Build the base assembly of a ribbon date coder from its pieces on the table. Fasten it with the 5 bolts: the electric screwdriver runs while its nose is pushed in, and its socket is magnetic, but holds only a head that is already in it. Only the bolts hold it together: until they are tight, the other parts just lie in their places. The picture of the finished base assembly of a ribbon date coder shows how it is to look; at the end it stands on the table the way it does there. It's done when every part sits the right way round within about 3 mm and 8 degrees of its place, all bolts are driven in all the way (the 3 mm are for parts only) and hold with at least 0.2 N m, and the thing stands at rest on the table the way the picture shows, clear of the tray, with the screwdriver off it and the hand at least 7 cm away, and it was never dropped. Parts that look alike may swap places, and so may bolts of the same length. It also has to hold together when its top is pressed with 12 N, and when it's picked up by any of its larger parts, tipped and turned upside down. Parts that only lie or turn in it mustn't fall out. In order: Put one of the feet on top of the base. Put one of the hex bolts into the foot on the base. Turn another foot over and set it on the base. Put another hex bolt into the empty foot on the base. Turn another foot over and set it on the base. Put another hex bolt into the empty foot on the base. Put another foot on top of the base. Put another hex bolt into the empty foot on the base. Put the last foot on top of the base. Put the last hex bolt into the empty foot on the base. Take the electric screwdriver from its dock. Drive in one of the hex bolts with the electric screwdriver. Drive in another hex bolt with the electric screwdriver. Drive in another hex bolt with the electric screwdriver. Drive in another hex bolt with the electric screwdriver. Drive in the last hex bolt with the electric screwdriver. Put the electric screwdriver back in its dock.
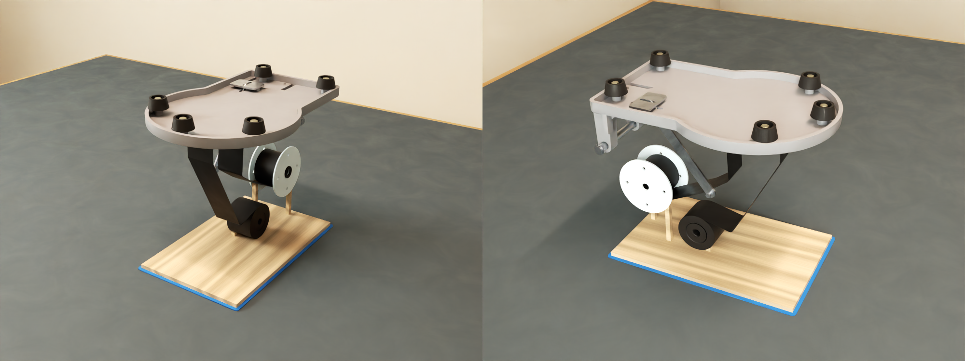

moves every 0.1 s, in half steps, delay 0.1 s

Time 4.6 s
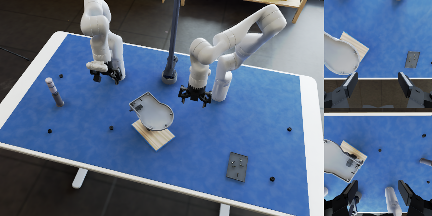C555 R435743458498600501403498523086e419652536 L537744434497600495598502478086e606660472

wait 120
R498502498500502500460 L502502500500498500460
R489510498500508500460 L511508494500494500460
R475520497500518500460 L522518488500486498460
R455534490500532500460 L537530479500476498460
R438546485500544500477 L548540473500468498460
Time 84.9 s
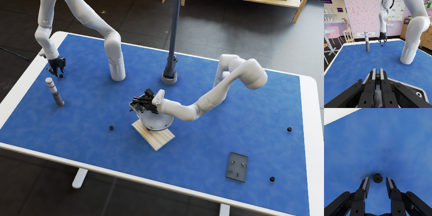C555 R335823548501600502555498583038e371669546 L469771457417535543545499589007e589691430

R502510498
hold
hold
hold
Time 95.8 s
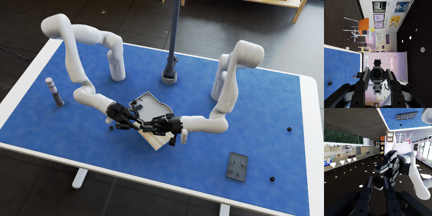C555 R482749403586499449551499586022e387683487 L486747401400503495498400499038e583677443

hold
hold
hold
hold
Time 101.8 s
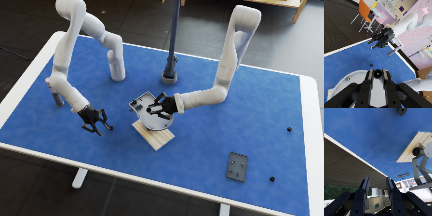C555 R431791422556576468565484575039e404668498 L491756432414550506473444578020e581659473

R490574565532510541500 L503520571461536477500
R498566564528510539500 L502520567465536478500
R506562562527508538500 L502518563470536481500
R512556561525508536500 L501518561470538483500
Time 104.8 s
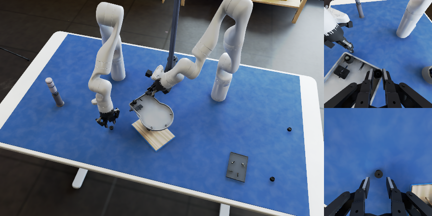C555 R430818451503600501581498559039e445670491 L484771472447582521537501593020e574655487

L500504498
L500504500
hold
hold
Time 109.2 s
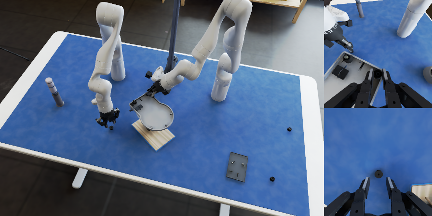C555 R430818451503600500581498559039e445670491 L484772472446582521537501593020e574655486

hold
hold
hold
hold
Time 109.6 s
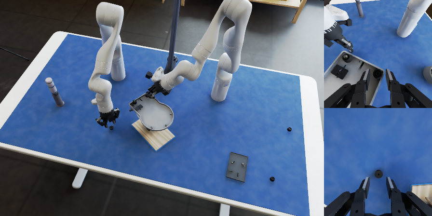C555 R430818451503600500581498559039e445670491 L484773472446582521537501593035e574655486

hold
L500496500
L500490500
L505482493498500498500
L513476481497500494500
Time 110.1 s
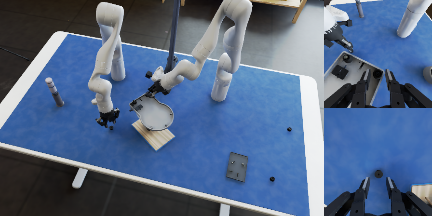C555 R430818451503600500581498559039e445670491 L484772472446582521537501593035e574655487

L521474461494500489479
L532474441491500485500
L545478426490500481500
L555484416488500478500
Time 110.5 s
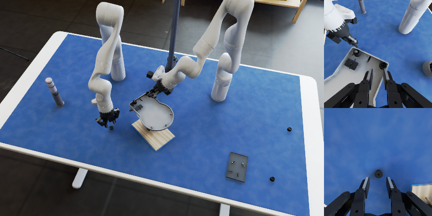C555 R430818451503600501581498559039e445670491 L488767465452586517537502593014e576654490

L565494412487500474500
L570498409487500474500
L575502412485502474500e486504490
L578504416485504476500
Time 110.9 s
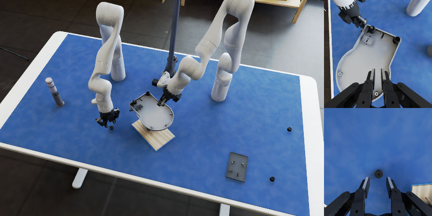C555 R430818451503600500581498559039e445670491 L501764447467594509538504593014e576654490

L579506422485508474500
L583506423483510475500
L584508427483514475500
L588514428483514475500
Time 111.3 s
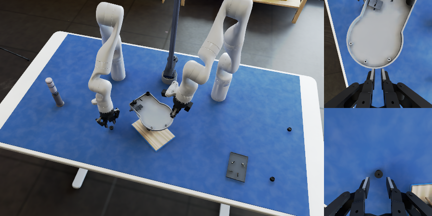C555 R430818451503600500581498559039e445670491 L520765429485599498545508589014e574655487

L591522434485514474500
L592524440485514476500
L593530446488514478500
L593534452490514480500
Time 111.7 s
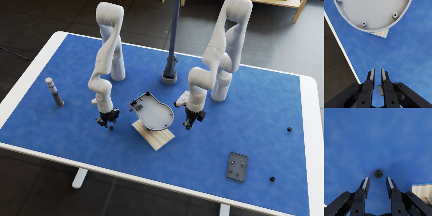C555 R430818451503600500581498559039e445670491 L539769416502599488555509583014e574656483

L594540458493516485500
L593544462496516491500e506506478
L596546468499514494500
L594548472499514496500
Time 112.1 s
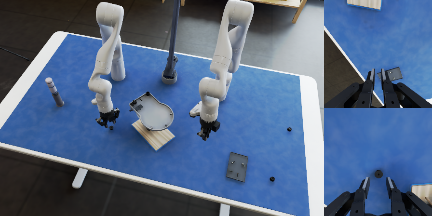C555 R430818451503600500581498559039e445670491 L556777408509598484564507577014e575657479

L595552474499516496500
L589556477500516498500
L588560479500514498500
L585566486500514498500
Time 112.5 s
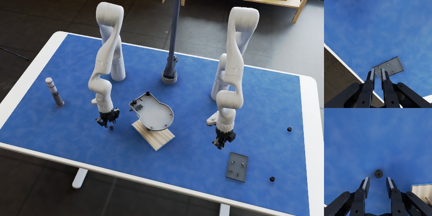C555 R430818451503600500581498559039e445670491 L575788402509598483572505569014e580659471

L581570489500516498500
L582570491500516498500
L576566492500514498500
L567562498502512500500
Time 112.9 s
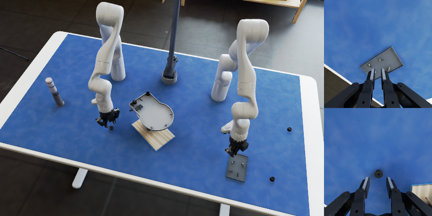C555 R430818451503600500581498559039e445670491 L593802400509598483580503560014e588665460

L551550499500510500500
L536534499500506498500
L518516499
L508506500
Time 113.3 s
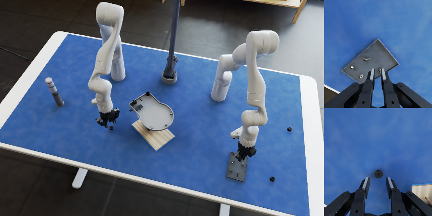C555 R430818451503600500581498559039e445670491 L605814400509598483584502554014e597670451

hold
hold
hold
hold
hold
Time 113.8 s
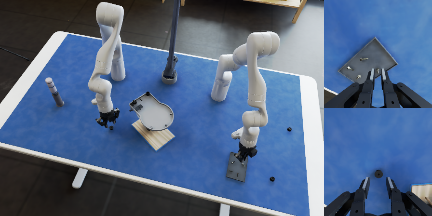C555 R430818451503600500581498559039e445670491 L606814400509598483584502554014e597670451

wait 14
L500506500e495502495
L500512500
L498518500
L500520500500498500500
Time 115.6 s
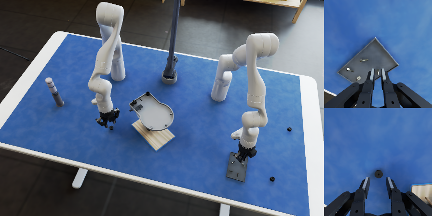C555 R430818451503600500581498559039e445670491 L606816400509598483584502554014e596671450

L500522500
L500520502
L500514500
L500510500
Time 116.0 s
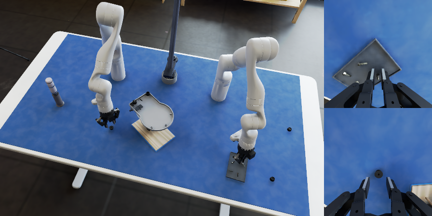C555 R430818451503600500581498559039e445670491 L605820400509598483584502555014e596674447

L500506500
L500506500
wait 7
L500506500500500500493
L500506500500500500493
L500506500500500500493
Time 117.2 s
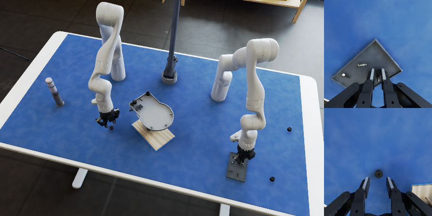C555 R430818451503600500581498559039e445670491 L605821400509598483584502555014e597674446

hold
L500500502
hold
hold
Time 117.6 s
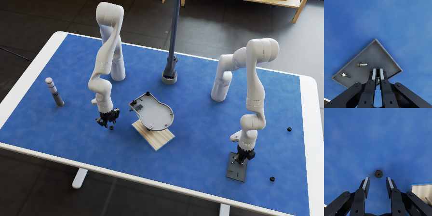C555 R430818451503600500581498559039e445670491 L605821400509598483584502555007e597674446

L502506498
hold
hold
L500506500
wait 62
L500504500
L500496500
L496484503
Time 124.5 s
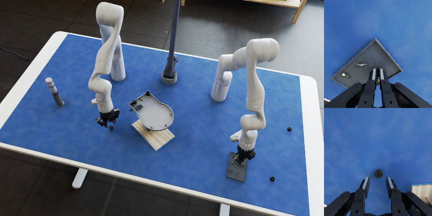C555 R430818451503600501581498559039e445670491 L605821400509598483584502555007e597674446

L491466506503500504500
L480450512509500506500
L467436519514498512500e504472540
L452428525519498515500
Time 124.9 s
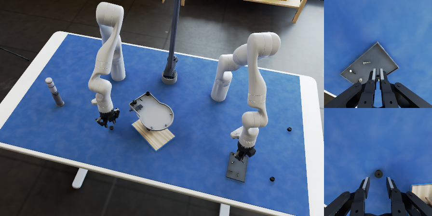C555 R430818451503600501581498559039e445670491 L602811402504599489583503555007e597669453

L444426529521498516500
L439428530523500516500
L435430531524500518500
L431432533526498519500
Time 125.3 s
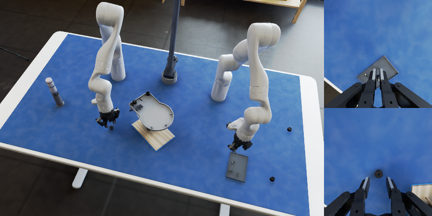C555 R430818451503600501581498559039e445670491 L589795408493600504582503556007e598665459

L427432534528498519500
L421434535528500519500
L416438538528500519500
L415440545528498519500
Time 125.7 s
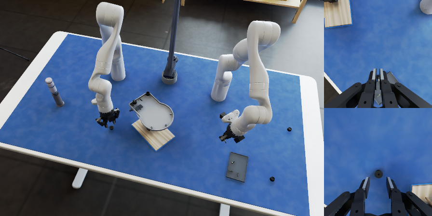C555 R430818451503600501581498559039e445670491 L576783414482596520581503558007e598665460

L411446547528498521500
L409454546528500521500
L407460544528500519500e485514474
L407462546528500519500
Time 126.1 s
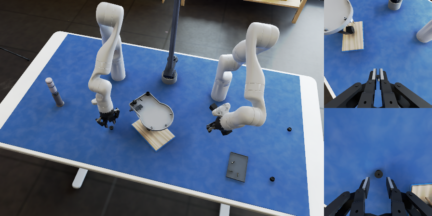C555 R430818451503600501581498559039e445670491 L558772423469587538580503559007e597666458

L405468547528498519500
L403474547528498519500
L401478547528500519500
L405480548526500519500
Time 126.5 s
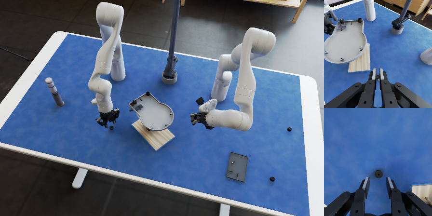C555 R430818451503600501581498559039e445670491 L538766432458574553580502561007e593669453

L403484549526498521500e477526466
L401488549528498519500
L399492550528498519500
L401492549526498519500
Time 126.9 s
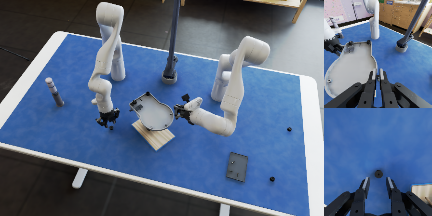C555 R430818451503600501581498559039e445670491 L517763442449556566579500561007e588674445

L414494543523498516500
L428496538521500514500
L448498528514498512500
L465500519510498508500
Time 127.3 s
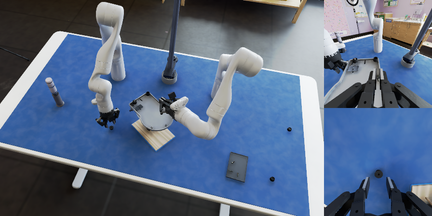C555 R430818451503600501581498559039e445670491 L500762451444539573579499561007e583682437

L483500507
hold
L500500500
hold
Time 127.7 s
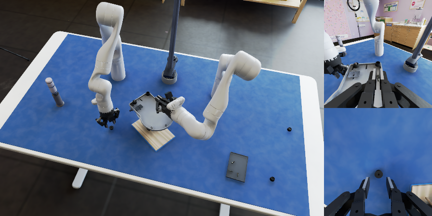C555 R430818451503600501581498559039e445670491 L497762453443535574579500561007e581685435

hold
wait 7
L497500505
L492500512
L482500524
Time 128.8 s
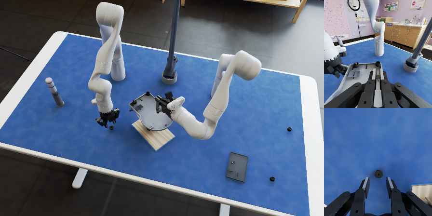C555 R430818451503600501581498559039e445670491 L497763453442535574579500562007e581684435

L474502535
L466504547
L459506553e470490516
L461508552
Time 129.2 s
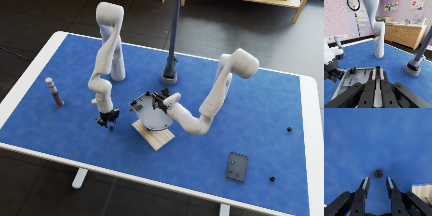C555 R430818451503600501581498559039e445670491 L491763461443535574579500561007e577683437

L468512545
L479516530
L487516519
L495514505
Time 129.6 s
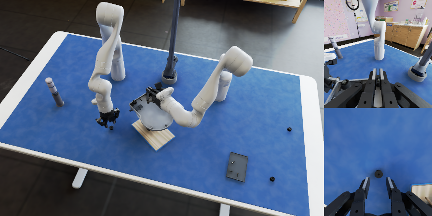C555 R430818451503600501581498559039e445670491 L484765470443535574579500561007e573683438

L496510503
L500508500
L500506500
L500506500
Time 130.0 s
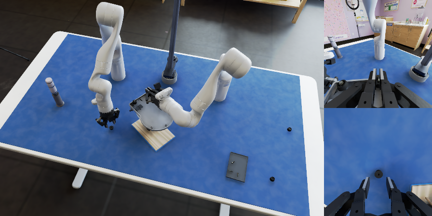C555 R430818451503600501581498559039e445670491 L484768470443535574579500561007e572684437

L500506500
hold
L500506500
hold
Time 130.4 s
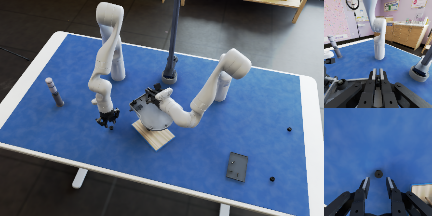C555 R430818451503600500581498559039e445670491 L484769470442535574579500562007e572685437

hold
hold
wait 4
L500502502
L500504502
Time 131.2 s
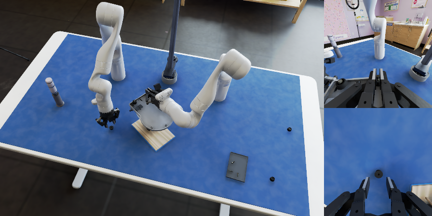C555 R430818451503600500581498559039e445670491 L484769470442535574579500562007e572685437

L500508502
L500508500
L502506498
hold
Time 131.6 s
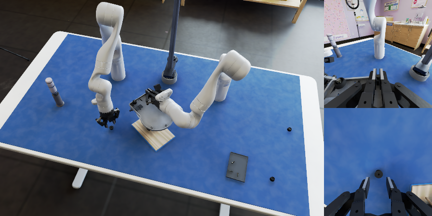C555 R430818451503600500581498559039e445670491 L484771471442535574579500562007e572686436

L502502500
L500502502
L498500502
L496500503
